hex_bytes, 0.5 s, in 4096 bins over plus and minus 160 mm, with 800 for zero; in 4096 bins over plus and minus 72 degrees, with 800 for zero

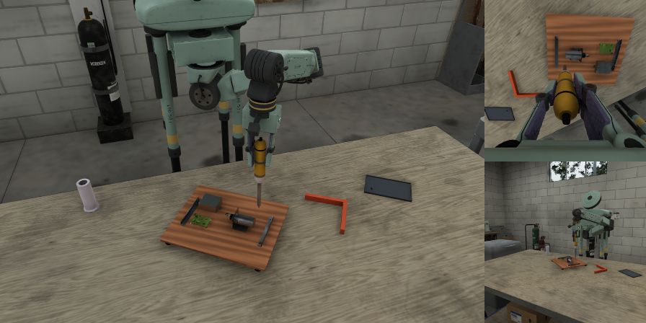R 40 533 761, -2 100 0, -95 -2 31, 29. Base. Camera 779, -1 58 81, 100 1 0

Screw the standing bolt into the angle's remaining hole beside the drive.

7446939BB8087FB787FFB800800800
